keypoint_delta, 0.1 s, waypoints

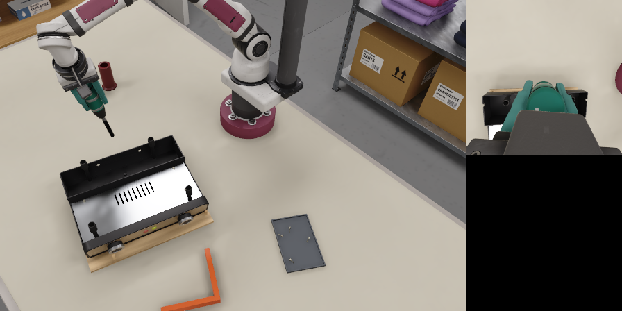R -333 745 806, 6 96 27, 91 -16 37, 35. Camera 970, 1 76 65, 100 -1 0

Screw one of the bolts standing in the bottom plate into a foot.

R520499479538494513474505487
